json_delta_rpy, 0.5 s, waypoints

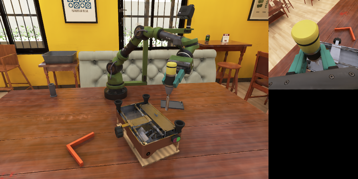R 511 212 301, 59 -58 -56, -71 -71 -1, 37. Camera 1075 -5 535, -90 12 -42, 13 99 1

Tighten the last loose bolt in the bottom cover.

{"arm": {"position": {"x": -115.0, "y": -71.5, "z": -12.1}, "rotation": {"roll": 0.2, "pitch": 0.3, "yaw": -0.1}, "grip": 0.29}}
